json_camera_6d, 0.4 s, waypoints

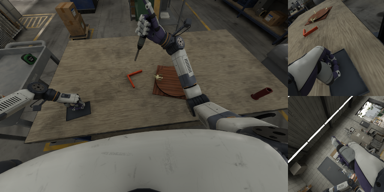R -26 -275 360, -68 36 -64, -53 -84 10, 0, tips 68 94 80, 22 35 64, 5 32 59, -11 29 55, -27 35 67. L -419 85 634, 9 67 74, -95 29 -14, 0, tips 18 -40 106, 19 -53 108, 6 -44 66, -10 -42 59, -21 -41 54. Base. Camera 604, 0 -50 -87
{"right": {"position": [-0.026, -0.275, 0.360], "rotation": [0.501, -0.402, -0.766, -0.530, -0.842, 0.096], "gripper": 0.000, "thumb": [0.068, 0.094, 0.080], "index": [0.022, 0.035, 0.064], "middle": [0.005, 0.032, 0.059], "ring": [-0.011, 0.029, 0.055], "little": [-0.027, 0.035, 0.067]}, "left": {"position": [-0.419, 0.085, 0.634], "rotation": [0.306, 0.687, -0.659, -0.947, 0.287, -0.141], "gripper": 0.000, "thumb": [0.018, -0.040, 0.106], "index": [0.019, -0.053, 0.108], "middle": [0.006, -0.044, 0.066], "ring": [-0.010, -0.042, 0.059], "little": [-0.021, -0.041, 0.054]}, "base": [0.000, 0.000, 0.000]}

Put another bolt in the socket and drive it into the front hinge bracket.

{"right": {"position": [-0.026, -0.275, 0.359], "rotation": [0.499, -0.400, -0.769, -0.531, -0.842, 0.093], "gripper": 0.000, "thumb": [0.064, 0.096, 0.080], "index": [0.022, 0.036, 0.061], "middle": [0.005, 0.036, 0.056], "ring": [-0.011, 0.031, 0.051], "little": [-0.028, 0.037, 0.063]}, "left": {"position": [-0.413, 0.060, 0.598], "rotation": [0.320, 0.669, -0.671, -0.941, 0.303, -0.147], "gripper": 0.000, "thumb": [0.019, -0.043, 0.105], "index": [0.020, -0.050, 0.106], "middle": [0.006, -0.044, 0.066], "ring": [-0.011, -0.042, 0.059], "little": [-0.021, -0.040, 0.053]}, "base": [0.000, 0.000, 0.000]}
